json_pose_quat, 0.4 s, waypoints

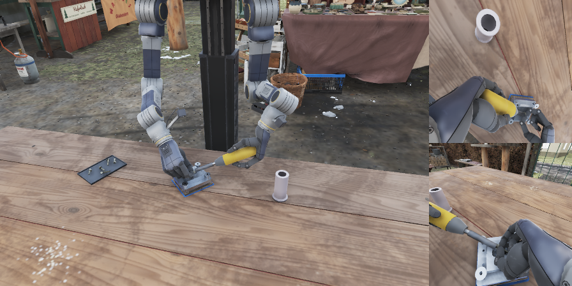R 479 58 38, -19 51 -84, 94 35 0, 0, tips 18 40 106, 19 54 107, 7 45 63, -10 44 56, -21 42 51. L 430 187 94, 31 -89 -32, -13 -37 92, 26, tips 15 -25 124, 23 -65 124, 7 -65 123, -10 -43 56, -21 -42 51. Base. Camera 1217 359 662, -81 -24 -54, -26 96 -4
{"right": {"position": [0.479, 0.058, 0.038], "rotation": [0.235, -0.548, -0.786, -0.163], "gripper": 0.000, "thumb": [0.018, 0.040, 0.106], "index": [0.019, 0.054, 0.107], "middle": [0.007, 0.045, 0.063], "ring": [-0.010, 0.044, 0.056], "little": [-0.021, 0.042, 0.051]}, "left": {"position": [0.430, 0.187, 0.094], "rotation": [0.558, 0.812, 0.034, 0.169], "gripper": 0.026, "thumb": [0.015, -0.025, 0.124], "index": [0.023, -0.065, 0.124], "middle": [0.007, -0.065, 0.123], "ring": [-0.010, -0.043, 0.056], "little": [-0.021, -0.042, 0.051]}, "base": [0.000, 0.000, 0.000]}

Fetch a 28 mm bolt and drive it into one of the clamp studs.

{"right": {"position": [0.478, 0.058, 0.038], "thumb": [0.019, 0.045, 0.103], "index": [0.020, 0.048, 0.103], "middle": [0.007, 0.044, 0.064]}, "left": {"position": [0.431, 0.182, 0.094], "rotation": [0.560, 0.810, 0.033, 0.170], "gripper": 0.011, "thumb": [0.020, -0.052, 0.115], "index": [0.020, -0.048, 0.118], "middle": [0.006, -0.052, 0.118], "ring": [-0.011, -0.043, 0.056]}}
